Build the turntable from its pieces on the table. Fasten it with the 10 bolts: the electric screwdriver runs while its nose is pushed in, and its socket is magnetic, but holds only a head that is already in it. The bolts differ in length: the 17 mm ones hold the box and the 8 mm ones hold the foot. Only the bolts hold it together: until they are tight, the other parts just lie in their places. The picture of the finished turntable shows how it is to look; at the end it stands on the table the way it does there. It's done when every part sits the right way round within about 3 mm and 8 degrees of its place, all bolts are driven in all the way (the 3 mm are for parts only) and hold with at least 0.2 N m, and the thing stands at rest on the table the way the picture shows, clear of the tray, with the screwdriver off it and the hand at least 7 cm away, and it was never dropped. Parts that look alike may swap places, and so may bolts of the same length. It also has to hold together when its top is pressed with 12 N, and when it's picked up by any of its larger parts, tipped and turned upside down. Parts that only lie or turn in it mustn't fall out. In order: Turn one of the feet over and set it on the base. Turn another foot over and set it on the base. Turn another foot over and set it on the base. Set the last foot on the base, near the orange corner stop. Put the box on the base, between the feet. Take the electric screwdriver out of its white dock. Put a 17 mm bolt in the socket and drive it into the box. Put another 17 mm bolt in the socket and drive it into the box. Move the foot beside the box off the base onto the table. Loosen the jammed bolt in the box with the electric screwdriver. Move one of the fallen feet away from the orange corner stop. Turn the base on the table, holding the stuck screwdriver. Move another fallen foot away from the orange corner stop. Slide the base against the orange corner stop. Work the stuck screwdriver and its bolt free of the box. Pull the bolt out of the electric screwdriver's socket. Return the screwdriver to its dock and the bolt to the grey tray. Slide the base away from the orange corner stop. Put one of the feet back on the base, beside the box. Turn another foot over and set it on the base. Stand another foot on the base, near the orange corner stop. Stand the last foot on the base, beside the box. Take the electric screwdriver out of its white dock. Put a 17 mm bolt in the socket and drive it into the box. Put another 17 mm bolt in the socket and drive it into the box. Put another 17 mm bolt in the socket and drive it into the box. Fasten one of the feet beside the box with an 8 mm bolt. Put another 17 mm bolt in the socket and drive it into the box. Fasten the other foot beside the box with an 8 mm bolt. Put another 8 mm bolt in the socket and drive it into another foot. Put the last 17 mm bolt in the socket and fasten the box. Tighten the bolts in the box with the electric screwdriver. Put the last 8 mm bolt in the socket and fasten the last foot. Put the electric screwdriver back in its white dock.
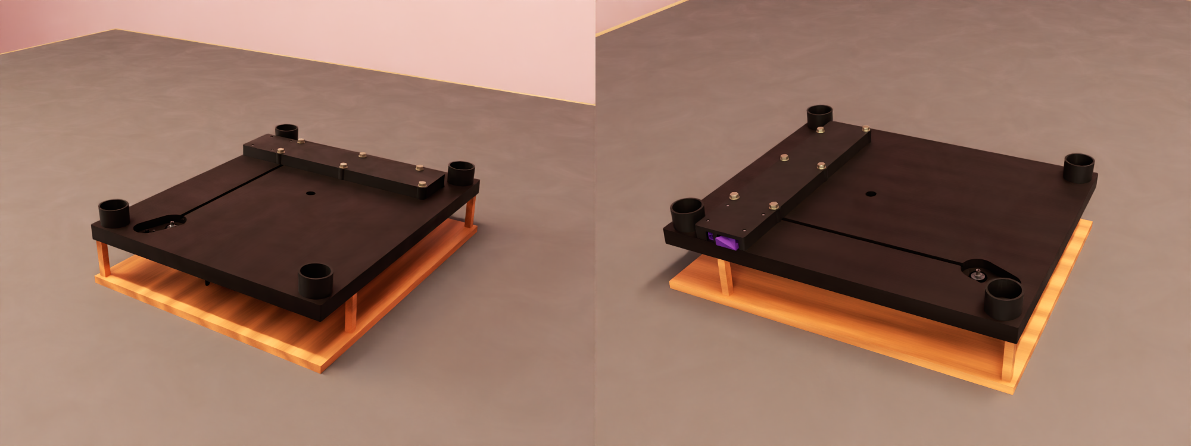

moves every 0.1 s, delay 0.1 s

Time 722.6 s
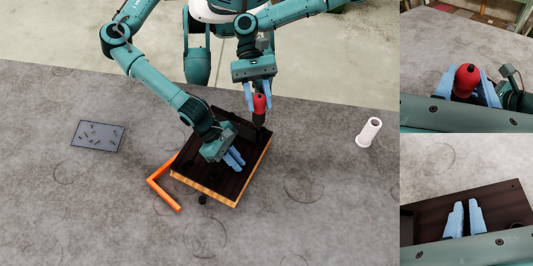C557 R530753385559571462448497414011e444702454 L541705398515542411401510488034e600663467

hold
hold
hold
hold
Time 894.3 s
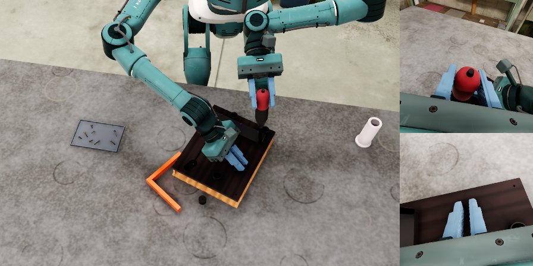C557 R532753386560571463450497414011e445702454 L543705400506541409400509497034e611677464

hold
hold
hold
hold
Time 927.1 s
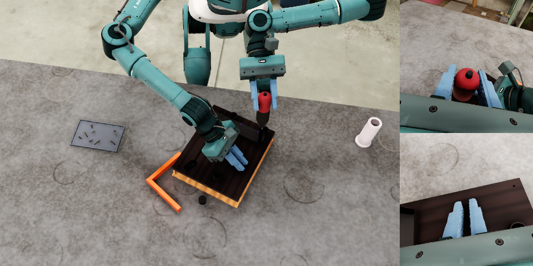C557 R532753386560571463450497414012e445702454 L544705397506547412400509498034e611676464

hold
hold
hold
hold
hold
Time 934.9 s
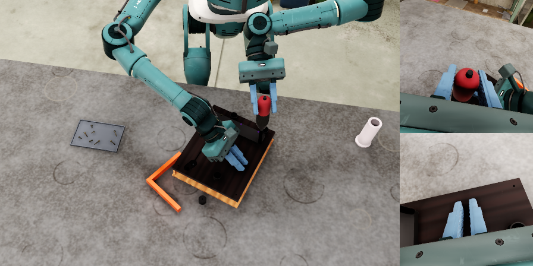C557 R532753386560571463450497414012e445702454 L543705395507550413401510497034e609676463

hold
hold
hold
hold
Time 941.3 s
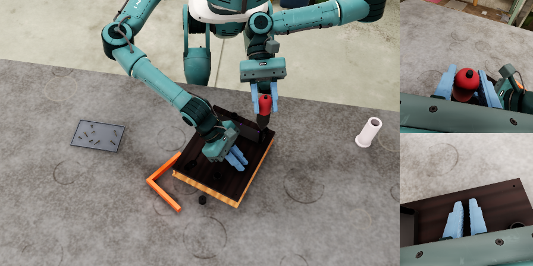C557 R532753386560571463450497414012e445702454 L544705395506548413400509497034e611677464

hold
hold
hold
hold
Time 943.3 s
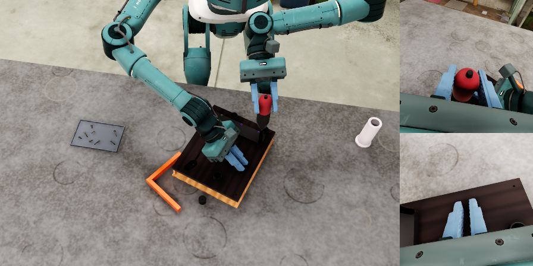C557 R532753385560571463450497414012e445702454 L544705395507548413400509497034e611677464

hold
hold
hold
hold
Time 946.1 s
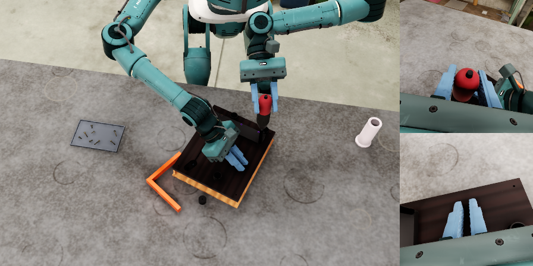C557 R532753385560571463450497414012e445702454 L544705395507548413400509497034e611677464

R500523501
R500521501
R500520501
R499519501
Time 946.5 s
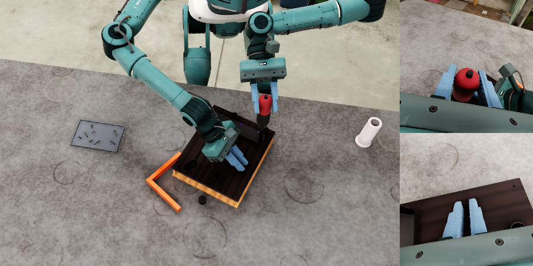C557 R532753385560571463450497414012e445702454 L544705395507549413400509497034e611677464

hold
hold
R500518501
hold
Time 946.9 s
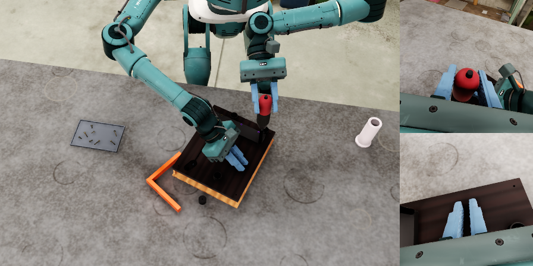C557 R532753385560571463450497414012e445702454 L544705395507549413400508497034e611677464

hold
hold
hold
hold
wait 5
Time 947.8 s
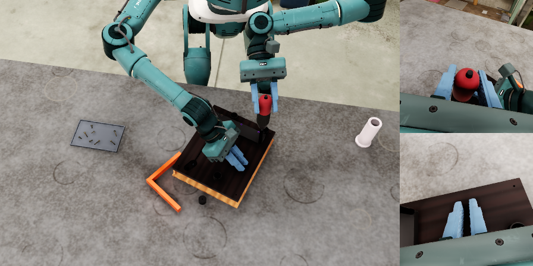C557 R532753385560571463450497414012e446702454 L544705395507549413400509497034e611677464

R499517501
R499516501
R500515501
R500513501
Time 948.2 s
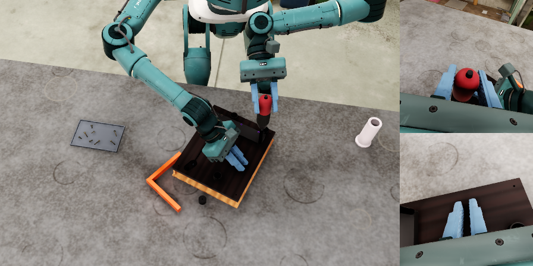C557 R532753385559572463450497414012e446702454 L544705395507549413400509497034e611677464

R499512501e503499499
R499511501
hold
hold
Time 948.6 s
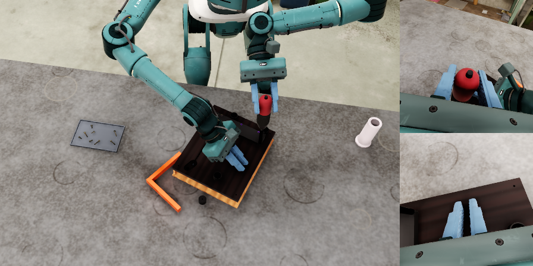C557 R532753385559572464450498414012e446701454 L544705395507549413400508497034e611676463

L501501499501500498500
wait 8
R499510501
R499507501501500501500
R499502501
R499495501
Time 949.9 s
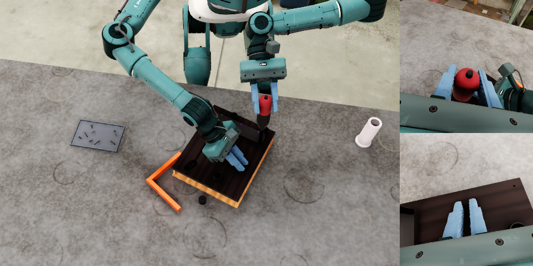C557 R532753385559572464450498414012e446701454 L544705395507549413400508497034e611676464

R498488501
R491486508
R481491517
R474496524
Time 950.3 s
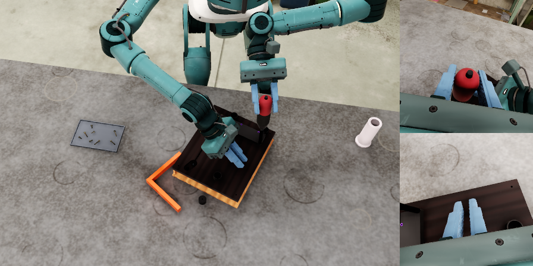C557 R529748388558573464450498414011e440698456 L544705395506549413400508497034e611676464

R472500527
R479505521501499501500
R487510513
R495512506
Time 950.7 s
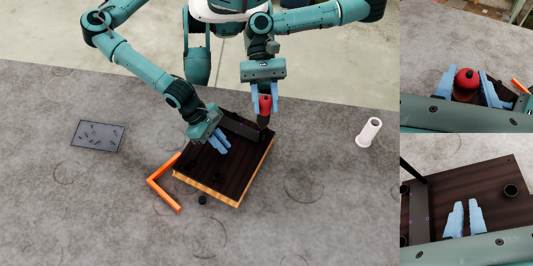C557 R520748397558573464450498413011e431697462 L544705395507549413400509497034e611676464

R498510502
R500507501
R500506500
R501506500
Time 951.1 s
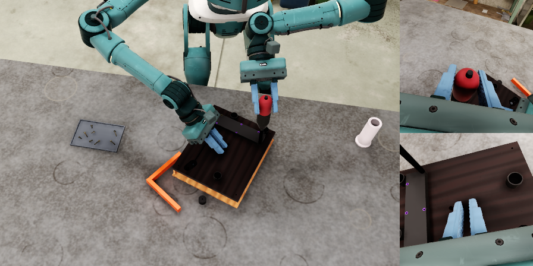C557 R518753399558574465450498413011e429698463 L544705395507549413400508497034e611676464

R500506499
R500507499
hold
hold
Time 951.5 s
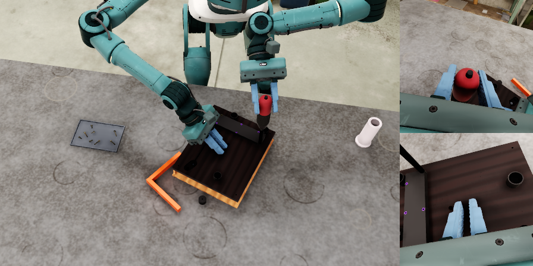C557 R518753399559573465450498413012e429699463 L544705395507549413400509497034e611676464

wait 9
R500508500
R500509500
R500511500
hold
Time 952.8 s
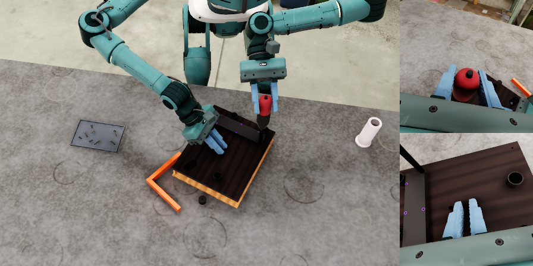C557 R518753399559573465450498413012e429699463 L544705395507549413400509497034e611676464

R500513500
hold
hold
hold
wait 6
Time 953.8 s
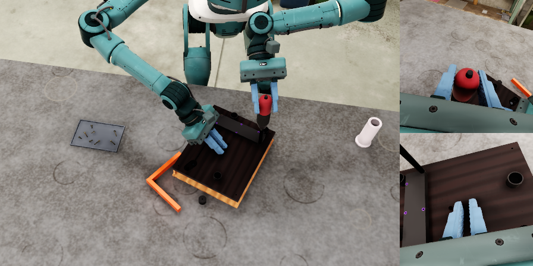C557 R518753399559572464450498413012e429699463 L544705395507549413400509497034e611676463

hold
hold
R501514499
R501515499
R501516500 L501500498
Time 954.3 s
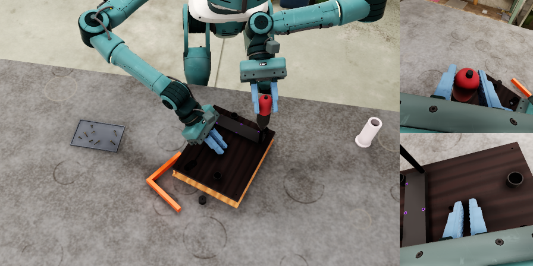C557 R518753399559572464450498413012e429699463 L544705395507549413400509497034e611676463

R501518500
R501519500
R501521500
R501522500
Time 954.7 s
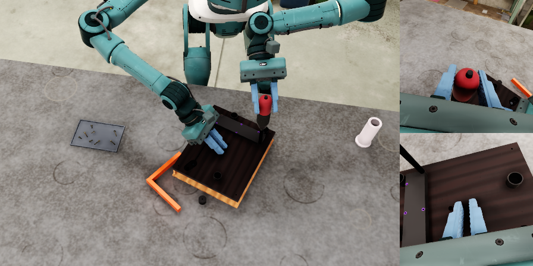C557 R518753399560572464450498413012e429700463 L544705395507549413400509497034e611676463

hold
hold
hold
hold
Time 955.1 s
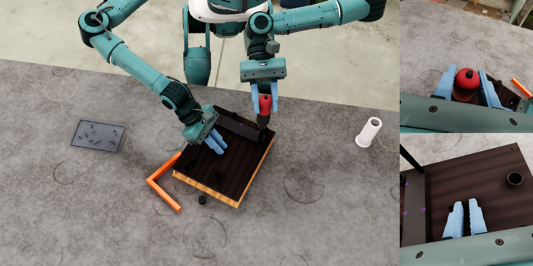C557 R518753399560571464450497413012e429700464 L544705395507549413400509497034e611676463

hold
hold
hold
hold
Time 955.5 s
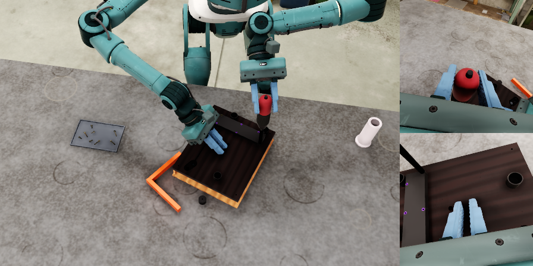C557 R518753399560571464450497413012e429700464 L544705395507549413400509497034e611676463

hold
hold
L501501498501500498500
L501501496
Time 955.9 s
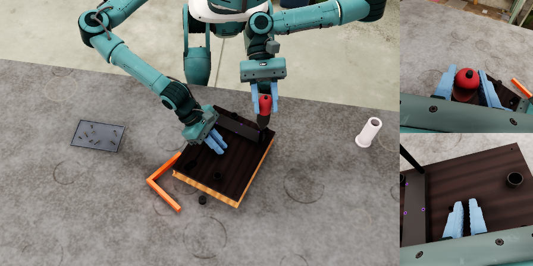C557 R518753399560571464450497413012e429700464 L544705395507549413400509497034e611676463

L502502495502500498500
R501523500 L503502493
L503502493
hold
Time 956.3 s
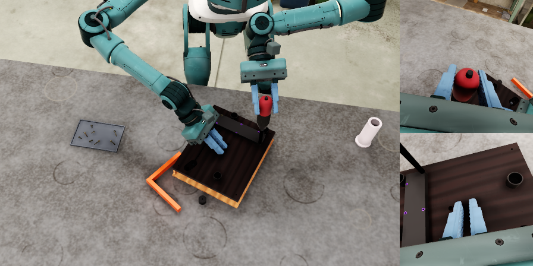C557 R518753399560571464450497413012e429700464 L544705394506551414400508498034e611676463

R501524500 L503502495500500498500
hold
hold
hold
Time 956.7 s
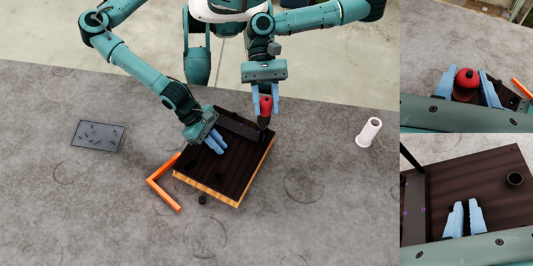C557 R518753399560571463450497413012e429700464 L544705394506551414400508498034e611676463

hold
hold
hold
hold
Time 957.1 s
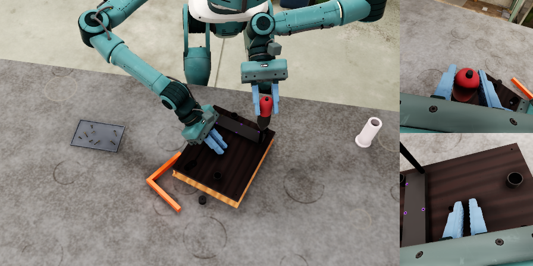C557 R518753399560571463450497413012e429700464 L544705394506551414400508498034e611676463

hold
hold
hold
L503502494
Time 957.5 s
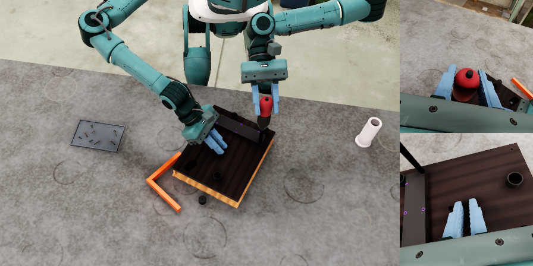C557 R518753399560571463450497413012e429700464 L544705394506551414400508498034e611676463

L504502493500500498500
L505502492
L506502491500499498500
L506502491500499498500
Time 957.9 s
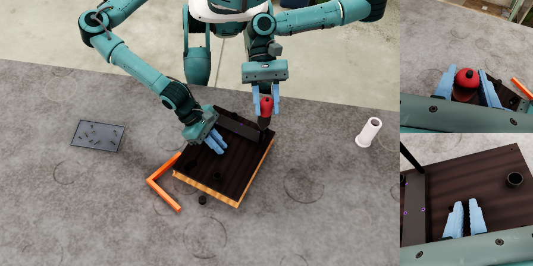C557 R518753399560571463450497413012e429700464 L544705394505552415400507498034e611677464

hold
hold
hold
hold
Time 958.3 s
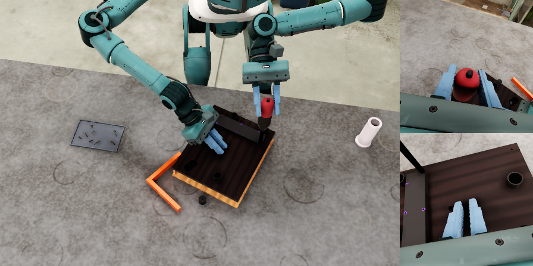C557 R518753399560571463450497413012e429700464 L545705393505553415400507498034e611677464

hold
hold
hold
hold
